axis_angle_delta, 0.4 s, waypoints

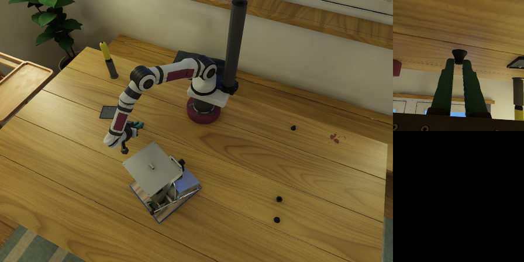R 224 -235 37, -77 -12 -62, 16 -99 -2, 13. Camera 768 315 1054, -51 -23 -83, -41 91 -1

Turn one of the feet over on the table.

position: -0.6 1.0 0.7; rotation: 0.92 -0.36 -0.14 13.2; gripper: 0.0
